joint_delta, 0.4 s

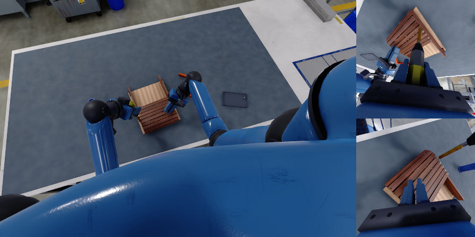R joints -1 8 82 41 -100 25, 448 -65 87, -18 64 -75, 40 74 54, 11. L joints -9 -7 129 18 -94 -30, 440 84 224, 38 -38 -84, 71 71 -1, 38. Torso joints 740. Base. Camera 85 -16 880, 35 -10 -93, -28 -96 0

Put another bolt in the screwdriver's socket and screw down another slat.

R500500501500500500500 L497503497499500503490 B500500500
